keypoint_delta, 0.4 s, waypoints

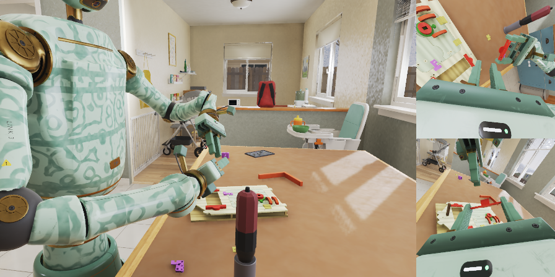R 20 237 735, 42 0 91, 72 -61 -33, 64. L 22 217 837, 15 69 -71, -61 -50 -61, 20. Base. Camera 410, 0 20 98, 100 0 0

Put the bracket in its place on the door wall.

R515516535507496496494507502 L510522478500484490504484485 B500500500
